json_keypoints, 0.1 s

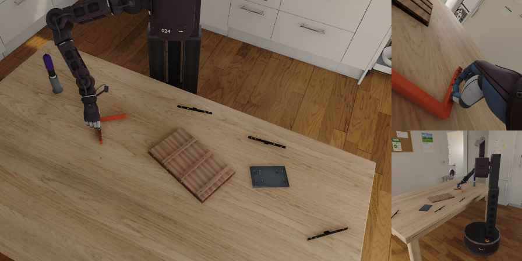R 397 -312 18, 15 5 -99, 95 27 16, 0, tips 15 34 90, 16 44 91, 6 37 53, -9 36 47, -18 35 43. Base. Camera 1330 37 1208, -62 5 -79, 0 100 6
{"arm": {"points": [379.3, -317.7, 136.2, 387.8, -314.4, 16.2, 406.8, -309.1, 19.3], "thumb": [15.3, 34.1, 90.1], "index": [15.8, 44.5, 91.1], "middle": [5.8, 37.5, 52.6], "ring": [-8.8, 36.5, 46.9], "little": [-18.2, 34.8, 42.9]}, "base": [0.0, 0.0, 0.000]}

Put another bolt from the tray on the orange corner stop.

{"arm": {"points": [380.0, -320.3, 135.9, 388.4, -317.2, 15.9, 407.4, -311.9, 19.0], "thumb": [15.9, 36.3, 89.3], "index": [16.5, 39.6, 88.0], "middle": [5.7, 37.5, 52.5], "ring": [-9.1, 35.8, 47.4], "little": [-17.7, 35.0, 43.6]}, "base": [0.2, -0.2, 0.000]}
